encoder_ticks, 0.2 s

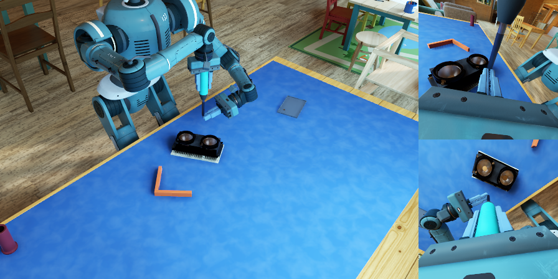R joints 96 12 -82 102 -83 98 -62, 369 23 251, 1 -1 -100, -44 -90 0, 34. L joints 27 32 -40 92 114 -77 98, 374 35 103, -32 -91 -27, -94 33 0, 2. Torso joints 370. Base. Camera 1230 -883 1056, -51 56 -65, 73 68 2
3137,2181,1110,3213,1102,3161,1342,34,2354,2413,1594,3099,3343,1174,3167,2,370,0,0,2048

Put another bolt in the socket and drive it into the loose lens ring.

3135,2181,1113,3213,1101,3164,1286,0,2353,2413,1595,3099,3345,1174,3166,3,370,0,0,2048
